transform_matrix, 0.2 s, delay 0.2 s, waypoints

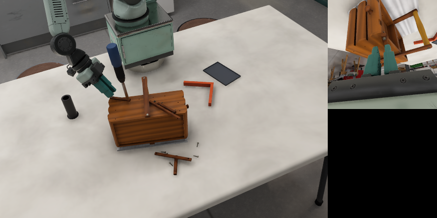R 377 -244 195, 36 45 -82, -79 61 -1, 13. Camera 1240 -337 920, -67 22 -70, 39 92 -8
matrix: -0.501 -0.789 0.356 0.377 -0.649 0.614 0.449 -0.244 -0.573 -0.006 -0.820 0.195; gripper: 0.013

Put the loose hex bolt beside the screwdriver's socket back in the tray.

matrix: -0.501 -0.789 0.356 0.371 -0.649 0.614 0.449 -0.241 -0.573 -0.006 -0.819 0.188; gripper: 0.020
